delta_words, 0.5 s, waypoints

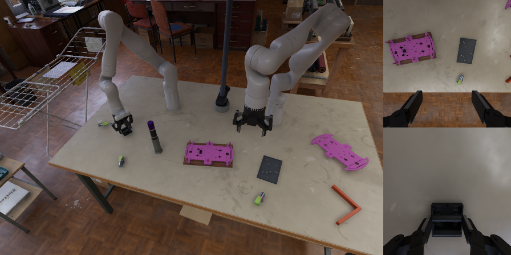R -489 919 971, 0 100 0, -76 0 -65, 54. L 188 637 614, 0 100 0, 95 0 -32, 85. Camera 1712, -6 69 72, 100 8 0

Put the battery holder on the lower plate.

R right 1 up 47 near 2 close 8 L down 2 near 1 ccw 1
